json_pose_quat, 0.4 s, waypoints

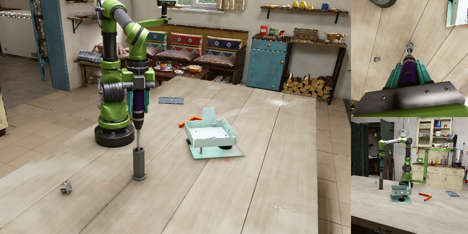R 238 -193 1019, 0 -1 -100, 80 60 -1, 37. Camera 668 -895 1361, -36 84 -41, 91 41 4
{"arm": {"position": [0.238, -0.193, 1.019], "rotation": [0.002, 0.450, 0.893, -0.005], "gripper": 0.037}}

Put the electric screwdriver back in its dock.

{"arm": {"position": [0.239, -0.192, 0.952], "gripper": 0.001}}
